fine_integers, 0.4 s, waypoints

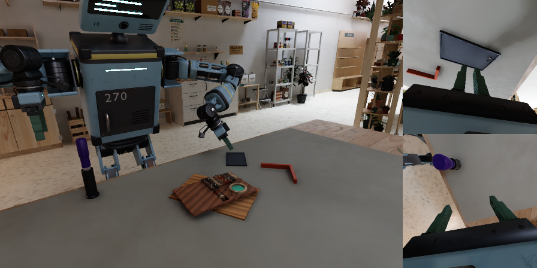R 338 -331 282, 0 0 -100, 100 -7 0, 85. L 358 389 68, 26 46 -85, -87 50 0, 16. Base. Camera 1142 -281 472, -80 51 -31, 55 83 -3
33774,-33084,28207,-22987,-21380,25,8520,35836,38860,6786,-13166,22796,3819,1620,0,0,0

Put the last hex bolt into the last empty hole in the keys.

33782,-33082,28188,-22986,-21380,35,8520,31814,42086,3125,-11615,20936,4994,1620,0,13,0
